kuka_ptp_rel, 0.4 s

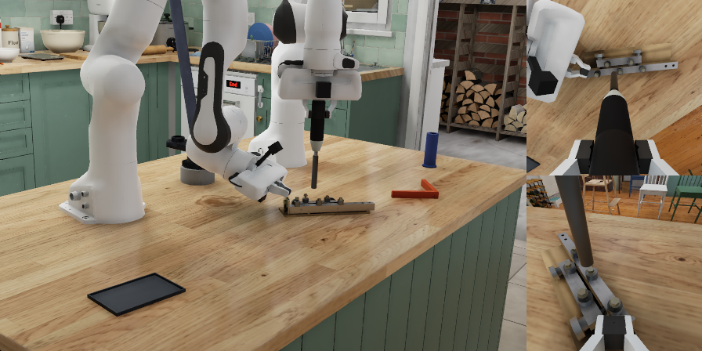R joints 65 23 -4 156 -134 69 1, 360 -65 818, 91 25 -33, 27 -96 -1, 0. L joints -41 14 89 129 -18 52 14, 416 -21 1021, 0 0 -100, 72 70 0, 34. Camera 1260 -1361 1295, -58 77 -27, 79 61 3

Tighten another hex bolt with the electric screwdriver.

L: PTP_REL {A1 -1.46, A2 1.01, A3 3.07, A4 0.85, A5 -1.21, A6 0.18, A7 2.44}
L: GRIP(0.4)
